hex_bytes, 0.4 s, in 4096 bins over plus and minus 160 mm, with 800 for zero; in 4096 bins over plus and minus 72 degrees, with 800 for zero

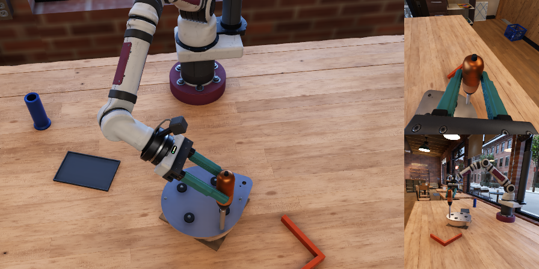R 45 729 473, 83 49 -27, -31 -1 -95, 35. Camera 954, 0 77 64, 100 0 0

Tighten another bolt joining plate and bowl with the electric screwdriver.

7ED801808800800800AE7
